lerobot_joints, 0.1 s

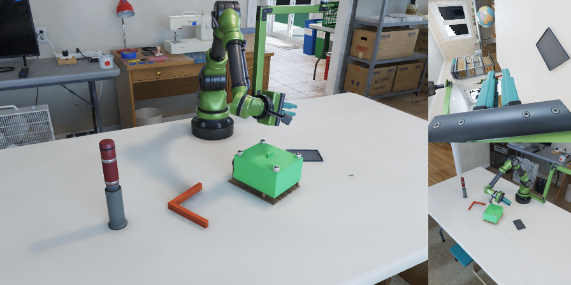R joints 13 31 -2 105 16 122 80, 354 96 202, -25 93 -28, 17 -24 -96, 12. Camera 1163 -548 581, -81 39 -44, 43 90 1
{"j1.pos": 12.7, "j2.pos": 31.5, "j3.pos": -2.4, "j4.pos": 104.5, "j5.pos": 16.3, "j6.pos": 121.5, "j7.pos": 79.5, "grip.pos": 13}

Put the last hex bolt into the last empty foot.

{"j1.pos": 12.4, "j2.pos": 32.8, "j3.pos": 1.3, "j4.pos": 100.6, "j5.pos": 11.3, "j6.pos": 120.4, "j7.pos": 72.0, "grip.pos": 13}
